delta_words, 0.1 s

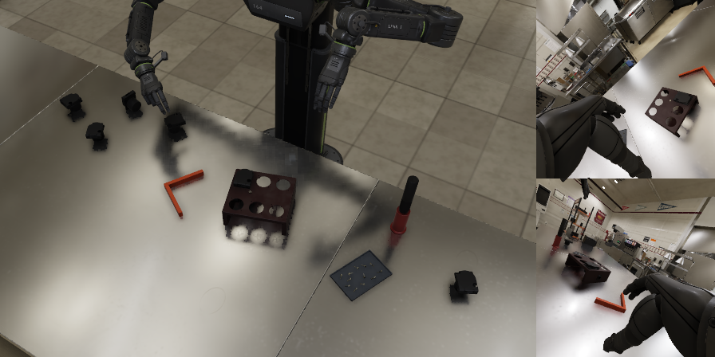R -337 1177 1303, 38 86 -33, 18 -42 -89, 69, tips 12 -2 104, 20 80 105, 5 80 106, -8 34 55, -18 33 50. L 150 950 1092, 0 100 1, 50 -1 87, 81, tips 13 10 103, 18 -89 104, 3 -90 105, -11 -90 102, -24 -88 86. Base. Camera 1326, 0 76 65, 100 0 0

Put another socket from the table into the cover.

R left 45 down 3 away 42 tipaway 3 cw 9 tipright 9 open 1t500500500i500500500m500500500r500500499l500500500 L right 0
